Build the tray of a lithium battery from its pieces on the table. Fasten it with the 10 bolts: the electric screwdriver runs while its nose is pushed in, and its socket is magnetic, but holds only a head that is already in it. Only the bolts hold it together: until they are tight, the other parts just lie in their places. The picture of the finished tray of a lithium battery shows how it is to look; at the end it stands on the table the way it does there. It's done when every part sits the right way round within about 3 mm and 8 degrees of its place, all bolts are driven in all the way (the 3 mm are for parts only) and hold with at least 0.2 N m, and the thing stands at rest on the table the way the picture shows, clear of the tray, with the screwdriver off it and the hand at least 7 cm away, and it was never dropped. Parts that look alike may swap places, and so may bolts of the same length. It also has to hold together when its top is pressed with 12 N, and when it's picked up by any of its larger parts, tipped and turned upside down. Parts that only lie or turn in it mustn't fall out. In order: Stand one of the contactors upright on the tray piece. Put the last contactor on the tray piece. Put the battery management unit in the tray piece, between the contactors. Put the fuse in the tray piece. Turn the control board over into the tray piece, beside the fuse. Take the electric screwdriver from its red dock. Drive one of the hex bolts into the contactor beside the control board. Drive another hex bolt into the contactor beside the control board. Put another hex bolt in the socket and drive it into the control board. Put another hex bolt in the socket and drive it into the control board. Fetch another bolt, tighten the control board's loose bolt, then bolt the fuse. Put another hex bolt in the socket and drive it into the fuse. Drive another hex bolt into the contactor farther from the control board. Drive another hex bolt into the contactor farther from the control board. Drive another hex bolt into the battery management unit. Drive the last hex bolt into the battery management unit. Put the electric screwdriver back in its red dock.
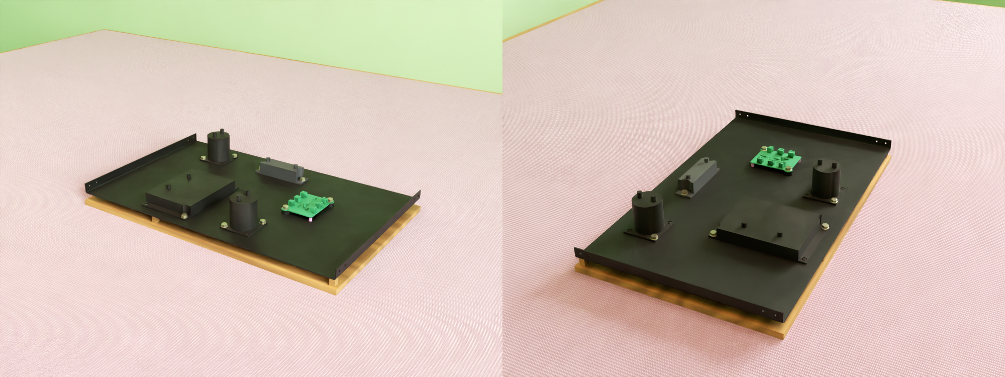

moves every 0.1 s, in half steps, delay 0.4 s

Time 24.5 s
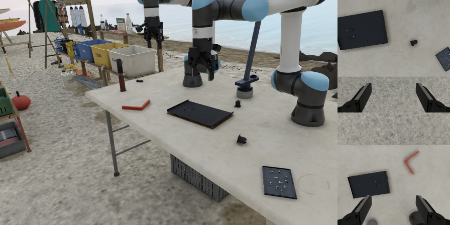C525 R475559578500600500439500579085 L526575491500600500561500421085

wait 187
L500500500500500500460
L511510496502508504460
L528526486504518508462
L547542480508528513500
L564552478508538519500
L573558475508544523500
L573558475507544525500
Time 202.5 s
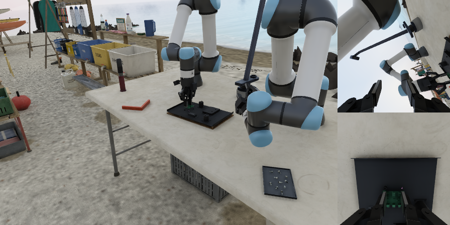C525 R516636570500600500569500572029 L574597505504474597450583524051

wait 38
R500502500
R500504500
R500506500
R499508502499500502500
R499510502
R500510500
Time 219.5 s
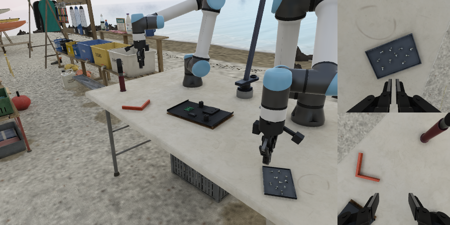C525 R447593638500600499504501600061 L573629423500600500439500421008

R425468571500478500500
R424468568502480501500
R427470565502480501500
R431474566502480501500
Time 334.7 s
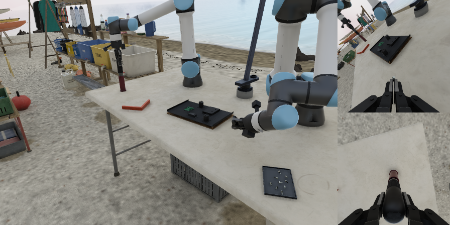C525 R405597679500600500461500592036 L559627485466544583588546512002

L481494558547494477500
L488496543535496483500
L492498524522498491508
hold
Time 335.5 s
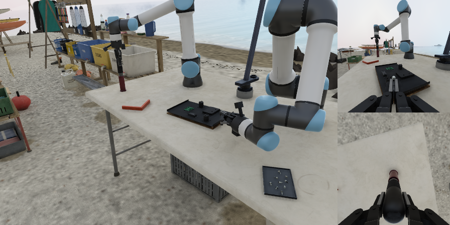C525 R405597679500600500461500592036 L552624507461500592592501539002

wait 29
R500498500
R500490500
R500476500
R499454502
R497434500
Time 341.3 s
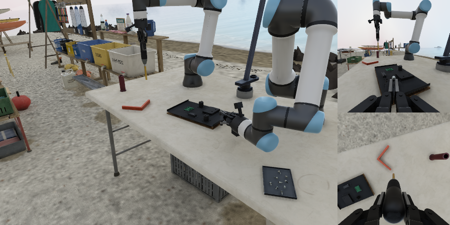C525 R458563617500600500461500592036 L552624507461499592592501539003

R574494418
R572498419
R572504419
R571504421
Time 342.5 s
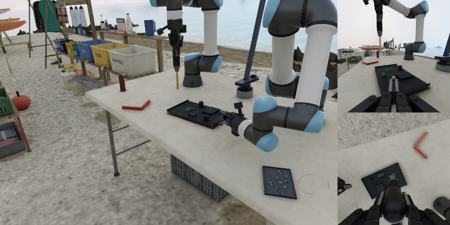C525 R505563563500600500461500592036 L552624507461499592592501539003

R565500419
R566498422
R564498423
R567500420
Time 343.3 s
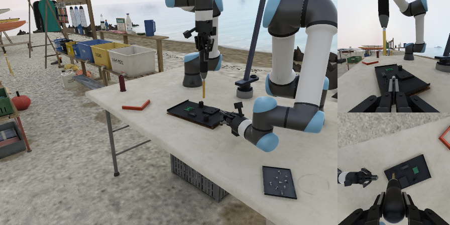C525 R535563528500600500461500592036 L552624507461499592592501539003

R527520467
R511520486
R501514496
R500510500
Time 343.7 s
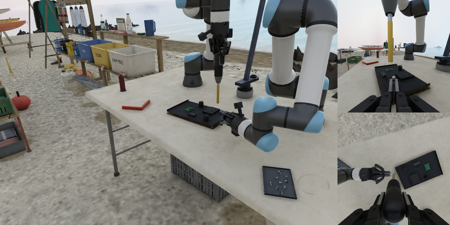C525 R548565512500600500461500592036 L552624507461499592592501539003

hold
hold
hold
hold
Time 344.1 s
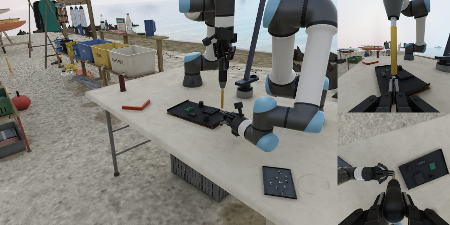C525 R551569509501600499461501592036 L552624507461499592592501539003

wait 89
R499500502
R499502502
R499504502
R499506502
R499506502
R499504502
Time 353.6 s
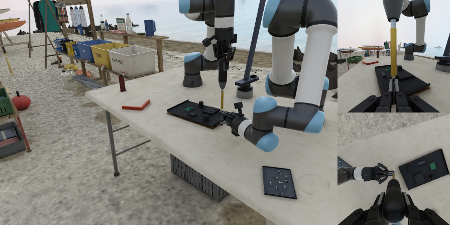C525 R551570509501600499461501592036 L552624507461499592592501539003

R500504500 L500498500
R500504500
R500504500
L500498500
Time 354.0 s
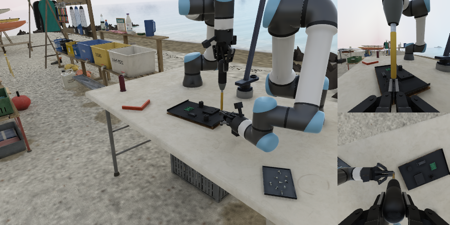C525 R551571510501600499461501592036 L552624507461499592592501539003

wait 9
R500500503
R499496504
hold
R500500500
R500504500
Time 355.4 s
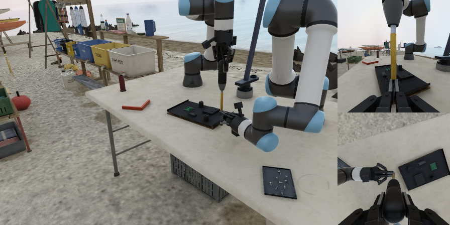C525 R551571510501600499461501592036 L552624507461500592592501539003

R500506500
R500508500
R500510500
R500510500
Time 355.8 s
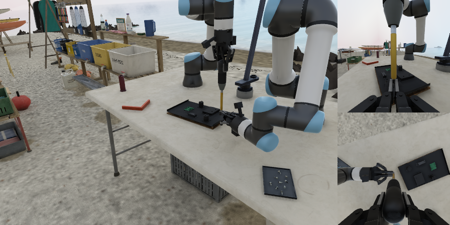C525 R551571510501600499461501592036 L552624507461499592592501539003

hold
hold
hold
L500498500
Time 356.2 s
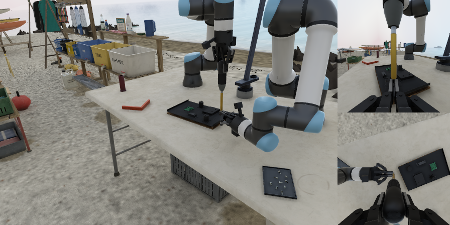C525 R551572510501600499461501592036 L552624507461500592592501539003

L500498500
R500502500
R500498500
R500496500
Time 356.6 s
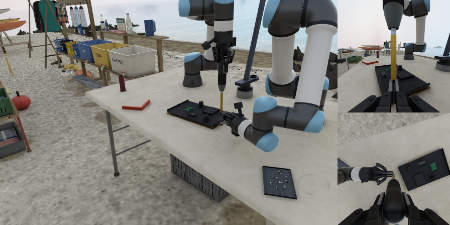C525 R551573510501600499461501592036 L552624507461500592592501539003

R500496500
L500498500
hold
hold
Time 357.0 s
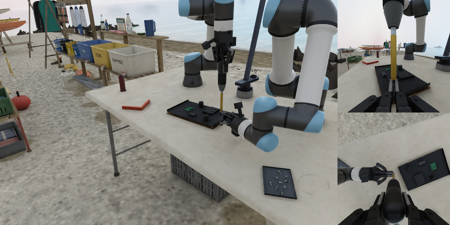C525 R551572510501600499461501592036 L552624507461500592592501539002

hold
hold
hold
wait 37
L500500500501500498514
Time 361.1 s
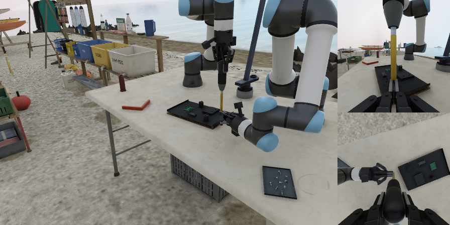C525 R551572510501600499461501592036 L552624507461499592592501539002

L500500500501500498505
hold
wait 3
R500496500
hold
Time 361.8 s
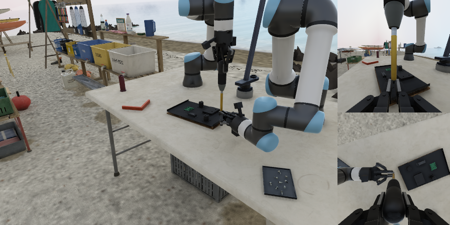C525 R551572510501600499461501592036 L552624507461499592592500539011

R500496500 L501500498
L501500496
R500494500 L504500488499500502500
R500488500 L508500479
R498486506 L511500468491500506503
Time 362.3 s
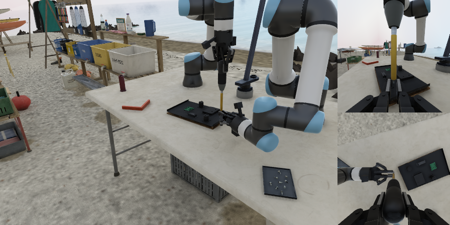C525 R551572510501600499461501592036 L552624507461499592592500539011

R496486519 L513500460479502514503
R493490540 L515502454469504525494
R492502564 L514504451459506532500
R491510583 L515506449454508535500
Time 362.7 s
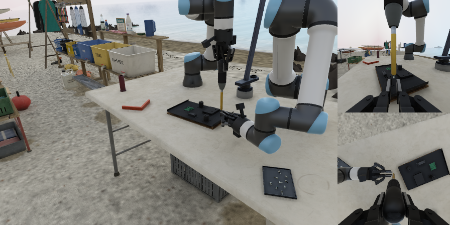C525 R550570511501600499461501592036 L553624503461501592592503539015

R491514593 L517504448451510536500
R487516598 L519504447451514536500
R483516600 L517504448452518534500
R482516598 L515506449453520533500
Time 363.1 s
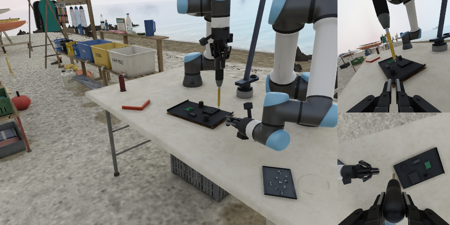C525 R549570521501600499461501592036 L556625493462516591590529532008

R483514600 L517506448452522531500
R484512598 L515508446452524531500
R486512596 L514508448453528530500
R485516591 L517508448454532528500
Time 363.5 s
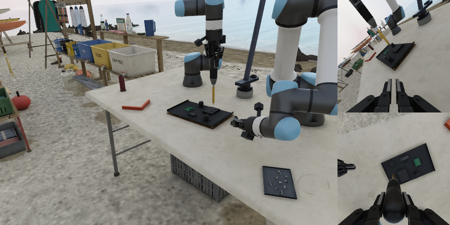C525 R546575542501600499461502592036 L560626481465538586580560506008

R485520581 L518506446454534525500
R489524562 L518508446455534524500
R494532538 L517508448456538522500
R499534514 L518506446457540521500
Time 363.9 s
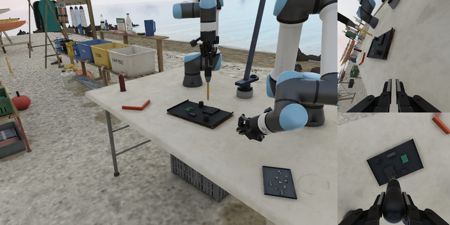C525 R542578564501600499461502592036 L564627470469558575561573468008

R502530504 L517504443457542518500
R502522501 L517502443458544516500
R502514501 L515502446460546513500
R501504498 L514502448462546511500
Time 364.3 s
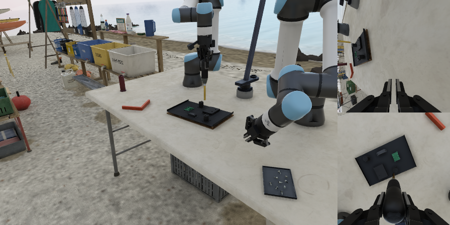C525 R540585576501600499461501592036 L568629458476575561534565432008

R500500500 L515504446461548509500
L518504446462550504500
L517506448463550503500
L517508448464552501500
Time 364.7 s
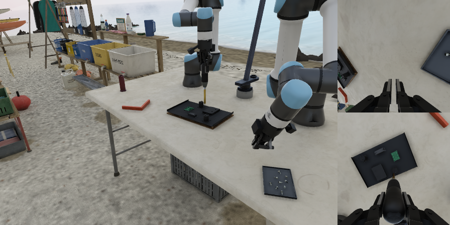C525 R541590576501600499461501592036 L572629445483589543500544410008

L517508448467552498500
L515508449469550495500
L513512455475544494500
L509518467481532496500
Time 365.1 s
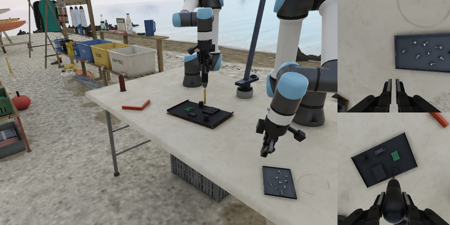C525 R540590576501600499461501592036 L575630433491597522464518409008

L504522481488518496500
L503518492494508498500
L501510498498504499500
hold
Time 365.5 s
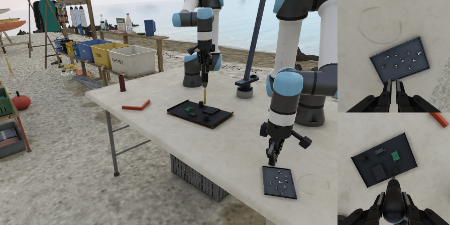C525 R540590576501600499461501592036 L579633422499600502433501426008

hold
hold
hold
hold
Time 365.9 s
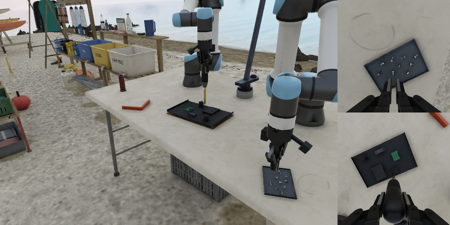C525 R540590576501600499461501592036 L579635421501600500430500429008

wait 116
R500500500 L500508500500498500500
R498504499 L499516502500494500500
R498506499 L500522503500492500500
R498506499 L500524503500492500500
R498504499 L502522501500492500500
R500504500 L500518500
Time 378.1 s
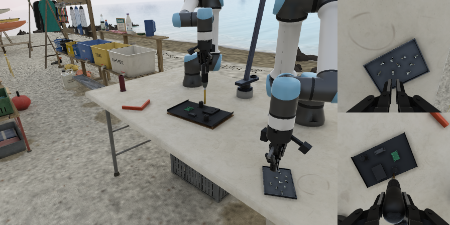C525 R540591576501600499461501592036 L579637421501600500431501428008

R500502500 L500514500
R500502500 L500510500
L500506500
L500506500
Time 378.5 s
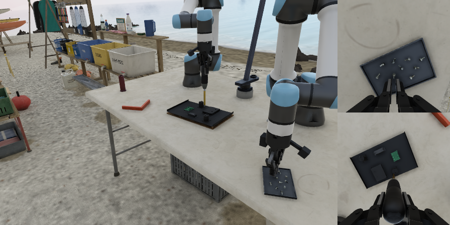C525 R540592576501600499461501592036 L579642421501600500435501424008

hold
hold
hold
hold
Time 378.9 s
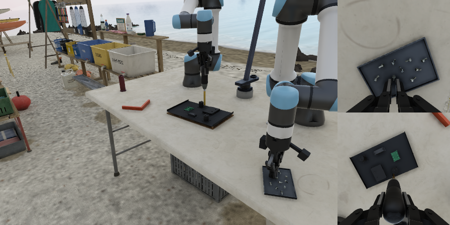C525 R540592576501600499461501592036 L579643421501600500435501424008

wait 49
L500500500500500500492
R500498500
R501494498
R500494497
R500494497
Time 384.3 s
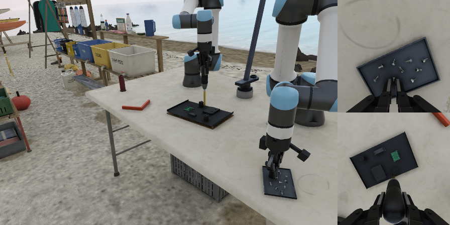C525 R540592576501600499461501592036 L579644421501600500435500424008

hold
L500500500500500500507
R500500500
R500502500
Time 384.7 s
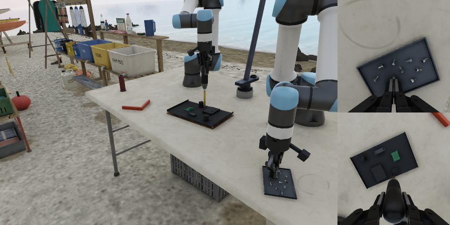C525 R540592576501600499461501592036 L579644421501600500435500424002

R498504499
R498502499
R500502500
hold
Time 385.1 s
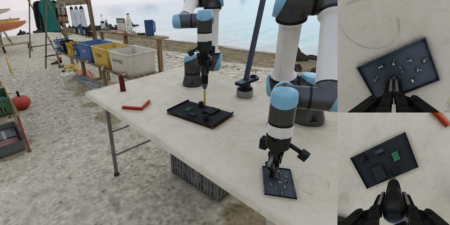C525 R540592575501600499461501592036 L579644421501600500435500424002

hold
hold
hold
hold
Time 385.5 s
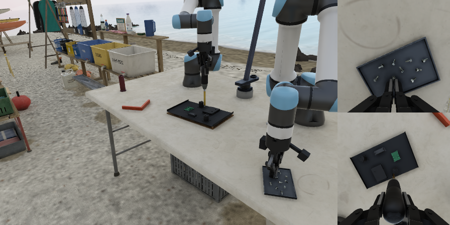C525 R540592575501600499461501592036 L579644421501600500435500424002

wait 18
R500498500 L500502500
R500494500 L500506500
R499494502
R498494503 L500504500
L500498500
L500492500500500500490
R498500499 L500484500
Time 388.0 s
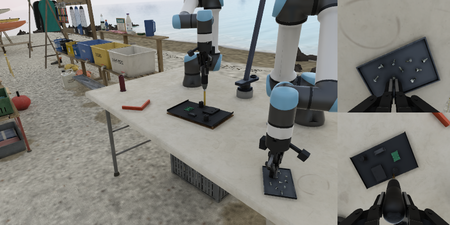C525 R540592575501600499461501592036 L579644421501600500435500424003

R500502500 L500478500
R500504500 L500476500
L500474500
R500500500 L500480500
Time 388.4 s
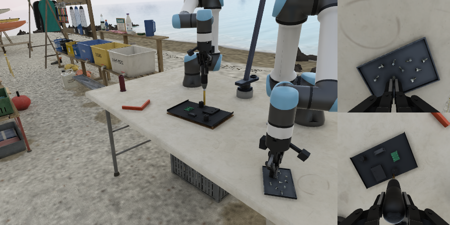C525 R540592576501600499461501592036 L579643421501600500435500424002

L500486500
hold
L500498500
hold
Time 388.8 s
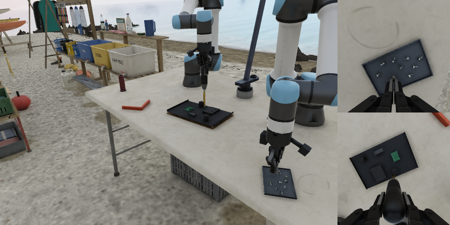C525 R540593576501600499461501592036 L579638421501600500435500424002

hold
hold
hold
hold
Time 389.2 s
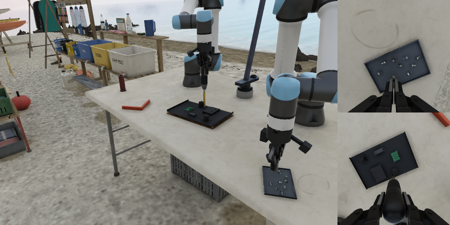C525 R540593576501600499461501592036 L579636421501600500435500424002

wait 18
L498494506502496501500
R501500498 L495482514506488502500
R501504498 L491478528512476504500
R502506501 L486482542521464506500
R500506503 L483488550528456506500
R500508500 L482492554532450504500
R500508500 L481496558534448501500
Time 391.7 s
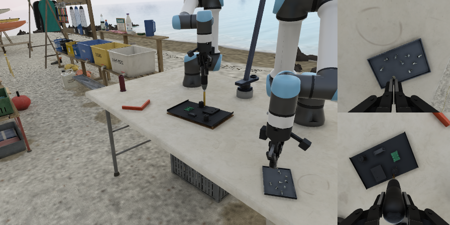C525 R540593576500600499461501592036 L579634424499600503440502420002

L481496558536450499500
R502506501 L481496558537452497500
L483496560538452496500
R500508500 L481496558539454491500
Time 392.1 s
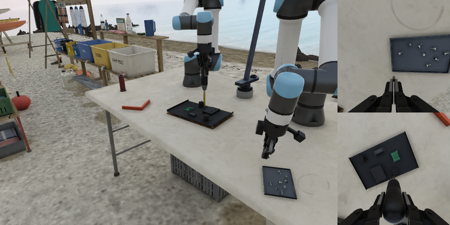C525 R540594576500600500461501592036 L574631437491597524475521405002

L478492556541456488500
R500508500 L478492556542456487500
L481492558542458484500
L484494558542460481500
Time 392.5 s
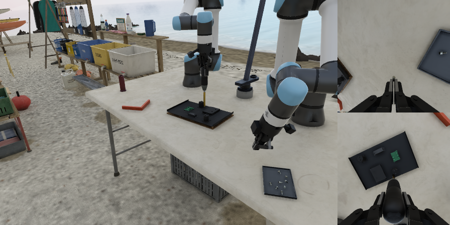C525 R540594576500600499461501592036 L570630449482588544511546412002

L483494560543462479500
R500508500 L482494561546464479500
R500510500 L480492560545466476500
L479492559546468475500
